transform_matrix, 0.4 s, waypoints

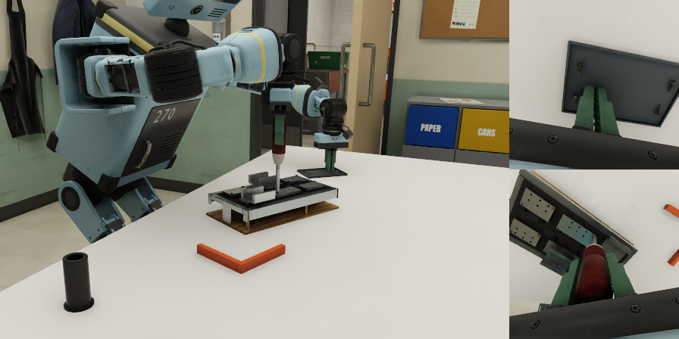R 478 -116 211, 0 0 -100, 33 -94 0, 33. L 481 411 17, 0 1 -100, -77 -64 0, 4. Base. Camera 851 -1163 422, -37 89 -25, 92 39 2
right matrix: 0.943 0.333 0.001 0.478 0.333 -0.943 0.003 -0.116 0.002 -0.003 -1.000 0.211; gripper: 0.033
left matrix: 0.644 -0.765 -0.003 0.481 -0.765 -0.644 0.008 0.411 -0.008 -0.003 -1.000 0.017; gripper: 0.004
base: 0.000 0.000 0.000

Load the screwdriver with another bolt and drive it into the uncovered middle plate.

right matrix: 0.943 0.333 -0.001 0.478 0.333 -0.943 0.005 -0.116 0.001 -0.005 -1.000 0.205; gripper: 0.000
left matrix: 0.643 -0.765 -0.004 0.480 -0.765 -0.643 0.008 0.412 -0.009 -0.003 -1.000 0.018; gripper: 0.007
